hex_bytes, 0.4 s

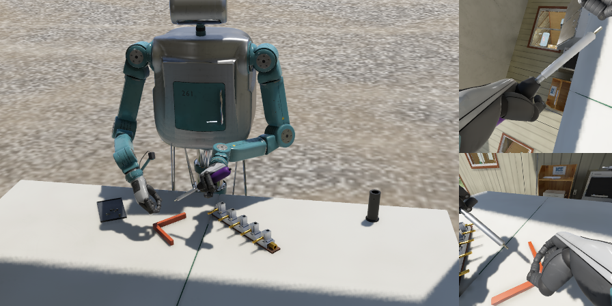R -262 1004 1645, 63 77 9, -10 19 -98, 0, tips 18 42 103, 19 55 105, 6 43 70. L -68 914 1561, 23 58 -78, 48 63 61, 0, tips 35 -64 103, 20 -37 68, 5 -37 67. Base. Camera 1841, -1 43 90, 100 2 0

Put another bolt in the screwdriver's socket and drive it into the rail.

800800800800800800FAE7F67CA81A7F882781880280982C47076E7638BB50BB82FFF800800800800800800800800800800800800
